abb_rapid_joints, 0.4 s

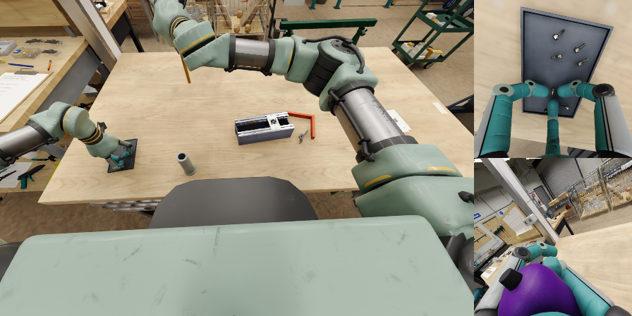R joints 88 5 -83 94 24 -70 -106, 651 177 395, 87 50 -3, 20 -40 -90, 10, tips 0 -1 136, -14 -8 56, 18 -12 84. L joints 63 71 -81 99 -128 90 -39, 424 451 2, 0 0 -100, 75 -67 0, 17, tips 0 16 132, 14 -8 132, -14 -8 132. Torso joints 315. Base. Camera 92 -1 572, 49 -3 -87, -5 -100 0
T_ROB_R: MoveAbsJ [88.2,4.9,-83.0,94.0,23.6,-69.7,-106.0], vmax, fine, tool0;
T_ROB_R: g_MoveTo 9.9;
T_ROB_R: Set_thumb [0.0,-0.9,136.0];
T_ROB_R: Set_index [-13.6,-8.1,56.4];
T_ROB_R: Set_middle [18.3,-12.3,84.0];
T_ROB_L: MoveAbsJ [63.0,71.2,-80.7,99.4,-127.9,89.7,-39.2], vmax, fine, tool0;
T_ROB_L: g_MoveTo 16.6;
T_ROB_L: Set_thumb [0.0,16.4,132.2];
T_ROB_L: Set_index [14.0,-8.3,132.2];
T_ROB_L: Set_middle [-13.9,-8.2,132.3];
Set_torso [314.8];
Set_base [0.0,0.0,0.0];

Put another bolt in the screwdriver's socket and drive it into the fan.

T_ROB_R: MoveAbsJ [88.5,4.9,-83.0,94.0,24.4,-69.8,-106.2], vmax, fine, tool0;
T_ROB_R: g_MoveTo 0.0;
T_ROB_R: Set_thumb [0.0,0.8,135.2];
T_ROB_R: Set_index [13.9,12.4,19.4];
T_ROB_R: Set_middle [-21.0,0.5,21.7];
T_ROB_L: MoveAbsJ [62.8,71.2,-80.7,99.4,-127.9,89.5,-39.1], vmax, fine, tool0;
T_ROB_L: g_MoveTo 3.6;
T_ROB_L: Set_thumb [0.0,10.8,129.5];
T_ROB_L: Set_index [7.5,-3.9,128.0];
T_ROB_L: Set_middle [-7.4,-3.9,128.1];
Set_base [0.1,-0.2,0.0];
